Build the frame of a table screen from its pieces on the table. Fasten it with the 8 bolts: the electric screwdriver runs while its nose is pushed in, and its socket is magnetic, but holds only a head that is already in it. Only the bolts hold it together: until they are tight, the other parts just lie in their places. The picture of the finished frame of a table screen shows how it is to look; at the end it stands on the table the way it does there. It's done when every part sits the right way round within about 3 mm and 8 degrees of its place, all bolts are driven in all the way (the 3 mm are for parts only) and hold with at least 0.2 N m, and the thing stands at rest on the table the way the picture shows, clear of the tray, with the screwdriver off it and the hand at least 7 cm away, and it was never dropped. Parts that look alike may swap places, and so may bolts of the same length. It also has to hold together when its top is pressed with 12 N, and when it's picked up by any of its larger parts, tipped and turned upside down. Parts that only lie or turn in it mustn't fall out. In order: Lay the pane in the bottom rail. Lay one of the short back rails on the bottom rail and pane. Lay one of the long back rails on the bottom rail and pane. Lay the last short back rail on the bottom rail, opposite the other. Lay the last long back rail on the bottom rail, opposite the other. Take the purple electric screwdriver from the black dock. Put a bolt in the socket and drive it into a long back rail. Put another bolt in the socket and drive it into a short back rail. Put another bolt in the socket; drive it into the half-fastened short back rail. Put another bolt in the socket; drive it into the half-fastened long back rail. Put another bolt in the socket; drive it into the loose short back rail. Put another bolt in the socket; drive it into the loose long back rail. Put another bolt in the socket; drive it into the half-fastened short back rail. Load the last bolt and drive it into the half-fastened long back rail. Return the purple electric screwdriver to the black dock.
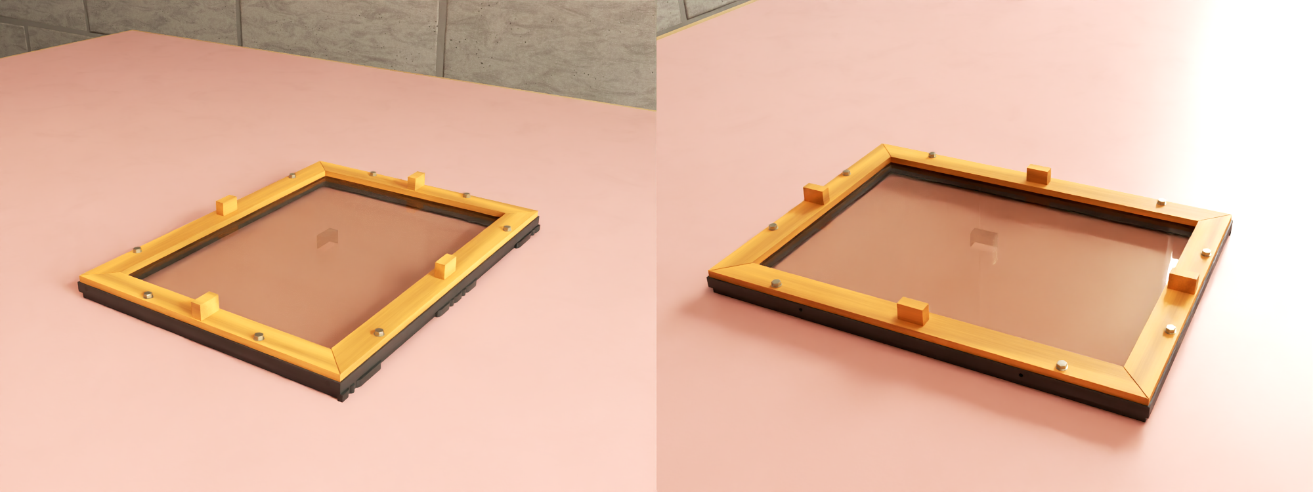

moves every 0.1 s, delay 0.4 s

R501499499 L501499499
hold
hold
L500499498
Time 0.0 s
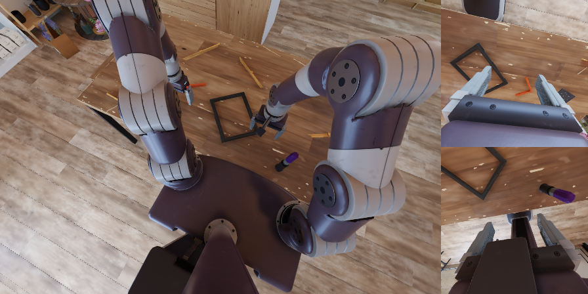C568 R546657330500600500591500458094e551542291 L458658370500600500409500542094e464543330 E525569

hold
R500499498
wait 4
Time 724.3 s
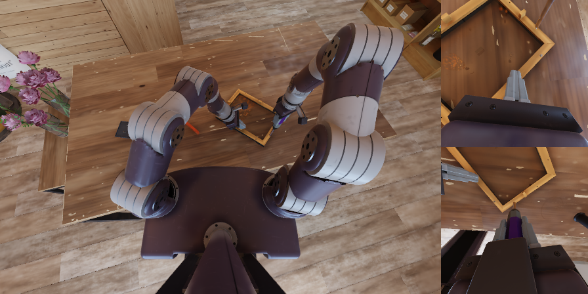C568 R566668352499600501586501551031e559552314 L531700361558581500501500400000e484592332 E500568

hold
hold
hold
R499502499
hold
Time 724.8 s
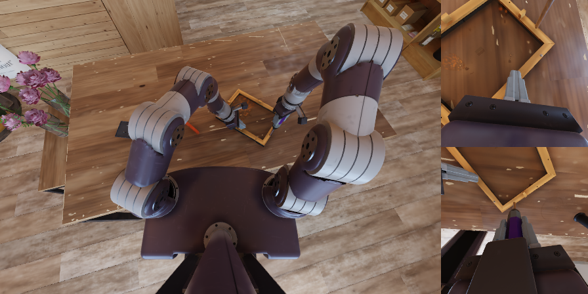C568 R566668352499600501586500551031e559552314 L531700361559581500501500400000e484592332 E500568

hold
hold
hold
R500502499
hold
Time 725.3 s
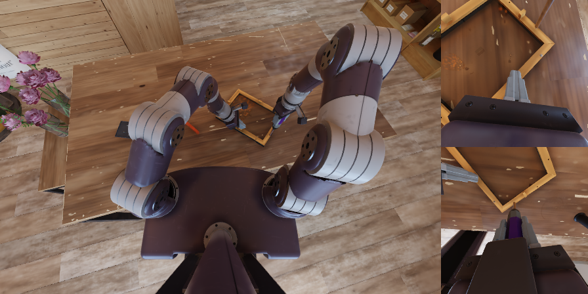C568 R566668352499600501586500551031e559553314 L531700361559581500500500400000e484592332 E500568

hold
hold
R499502498
hold
hold
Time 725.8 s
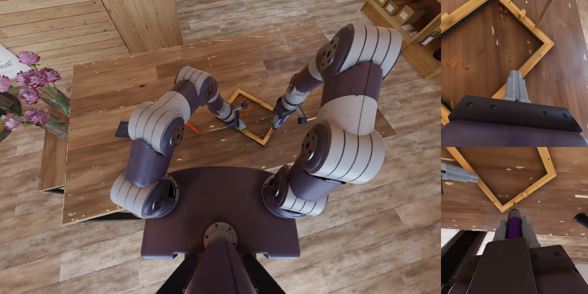C568 R566668352499600501586501551031e559553314 L531700361559581500500500400000e484592332 E500568

hold
R499502499
hold
hold
hold
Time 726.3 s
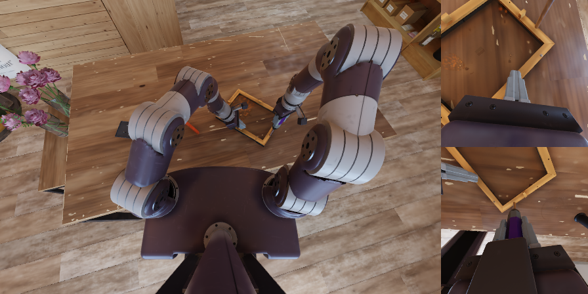C568 R566669352499600501586500551031e559553314 L531700361559581500500500400000e484592332 E500568

hold
R499502499
hold
hold
R500502499
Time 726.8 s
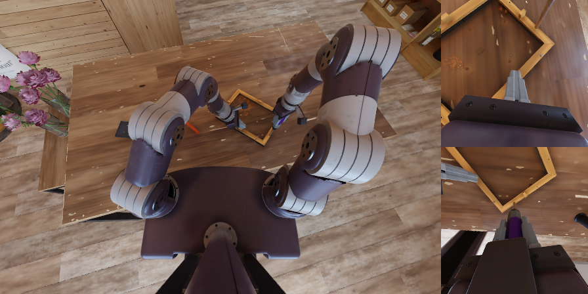C568 R566669352499600501586500551031e559553314 L531700361559581500500500400000e484592332 E500568

hold
hold
R499502498
hold
hold
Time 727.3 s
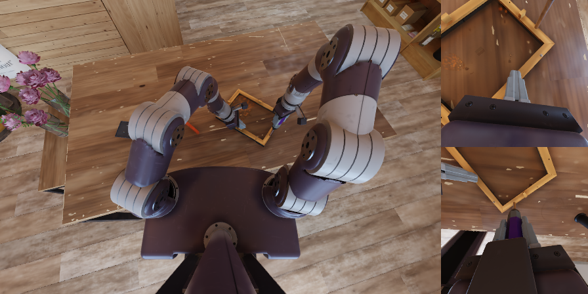C568 R566669352499600501586501551031e559553315 L531700362559581500500500400000e484592332 E500568

R499502499
hold
hold
hold
hold
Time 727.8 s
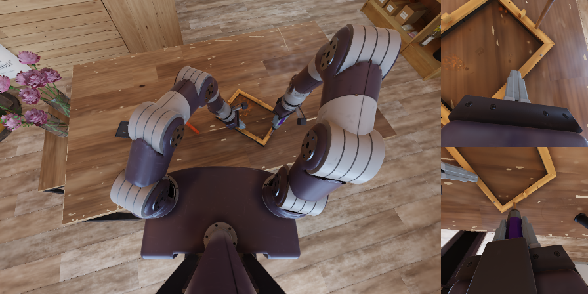C568 R566669352499600501586500551031e559553315 L531700362559581500500500400000e484592332 E500568

hold
R500503499
hold
R499502498
hold
hold
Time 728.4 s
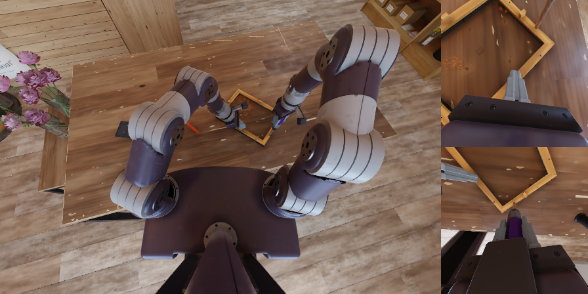C568 R566669352499600501586500551031e559553315 L531700362559581500500500400000e484592332 E500568

R500502499
hold
hold
hold
hold
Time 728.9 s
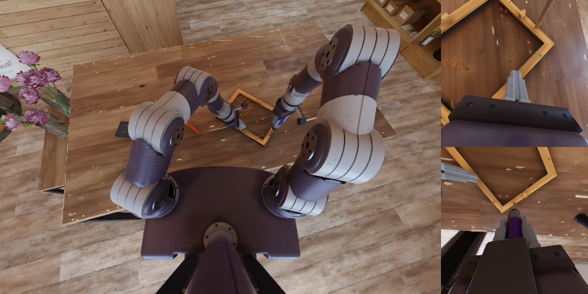C568 R566669352499600501586500551031e559553315 L531700362559581500500500400000e484592332 E500568

hold
hold
hold
hold
Re501500507
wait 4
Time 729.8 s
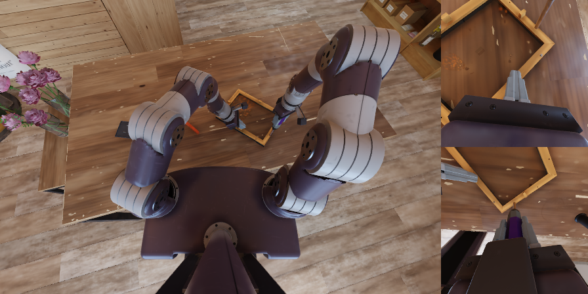C568 R566670352499600501586501551031e559554315 L531700362559581500501500400000e484592332 E500568

hold
hold
L499500499500500501500
hold
hold
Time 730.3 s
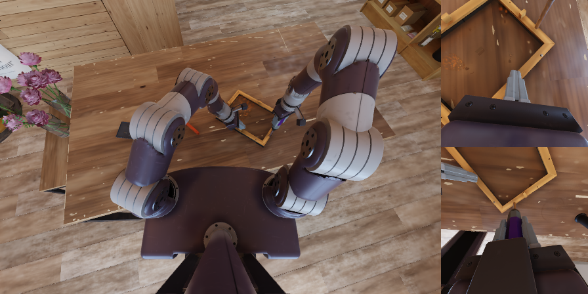C568 R566671352499600501586501551031e559554316 L531702362559581500501500400000e484594333 E500568

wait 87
R499501499
R499500499
R500498499
R500496499
R500493499
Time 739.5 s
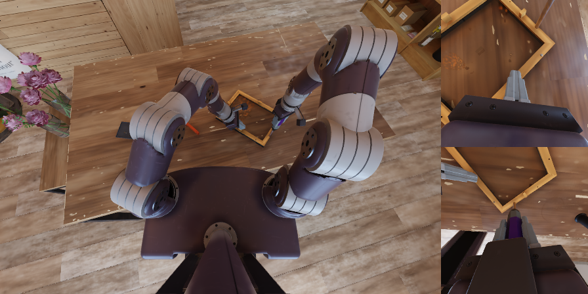C568 R566671352499600501586501551031e559554316 L531702361558581500501500400000e484593332 E500568

R499489499
R499484499
R499483499 L500498499
R499484499 L500495499
R499487499 L498490500
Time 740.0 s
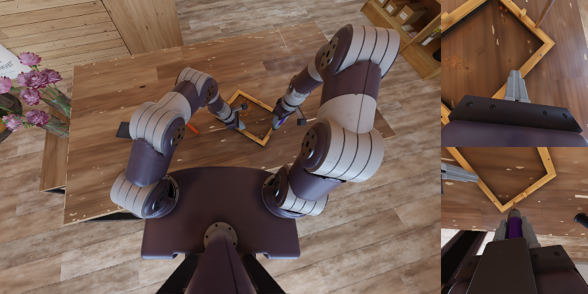C568 R566670352498600501586501551031e559553315 L531702361558582500501500400000e484593332 E500568

R499491499 L494486499500500500514
R499494499 L486485499500500501508
L477487499500500503500
L466492500500500504500
L457497501500500505500
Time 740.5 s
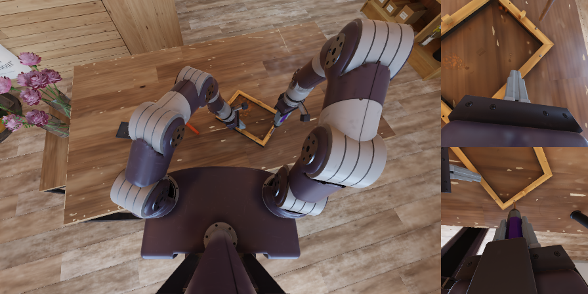C568 R566663351499600501586501551031e558549310 L531700361558582500501500400000e483591332 E500568

L452500502500500506500
L450501501500500506500
L449502500500500507500
L448503500500500507500
L448502501500501507500
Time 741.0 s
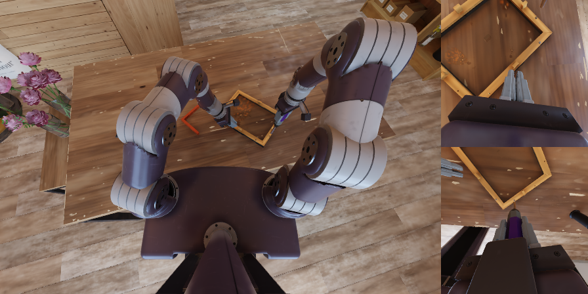C568 R566662352499600501586501551031e558548310 L517695362553585500501500400006e476584332 E500568

L447502502500501507500
L447502503499500507500
L446501503499500507500
L446501502500500507500
L448501501500500507500
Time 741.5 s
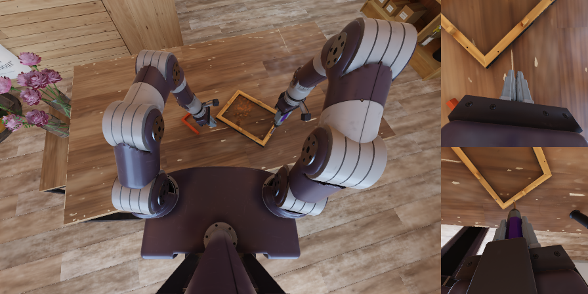C568 R566662351499600501586501551031e558548310 L490696362544590500501500400006e461580334 E500568

L449501501500500507500
L449501501500500507500
L449502501500500507500
L449503501500500507500
L448502502500500507500
